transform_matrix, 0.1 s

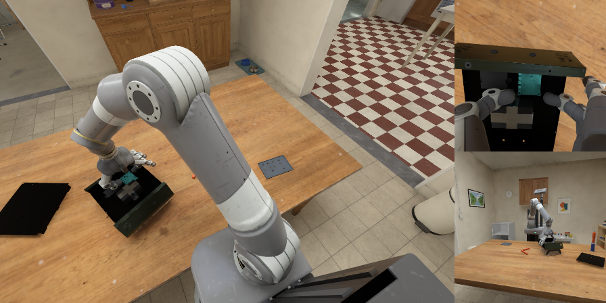R 541 327 111, 11 4 -99, 45 -89 2, 48, tips 0 -39 160, 30 104 172, 0 33 160, -30 103 172. Base. Camera 8 125 782, 56 -26 -79, -42 -91 0
matrix: 0.884 0.454 0.110 0.541 0.453 -0.891 0.038 0.327 0.116 0.016 -0.993 0.111; gripper: 0.048; thumb: 0.000 -0.039 0.160; index: 0.030 0.104 0.172; middle: 0.000 0.033 0.160; ring: -0.030 0.103 0.172
base: 0.000 0.000 0.000

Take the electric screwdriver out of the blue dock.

matrix: 0.884 0.454 0.109 0.541 0.453 -0.891 0.037 0.326 0.114 0.017 -0.993 0.144; gripper: 0.046; thumb: 0.000 -0.037 0.158; index: 0.030 0.120 0.161; ring: -0.030 0.121 0.160
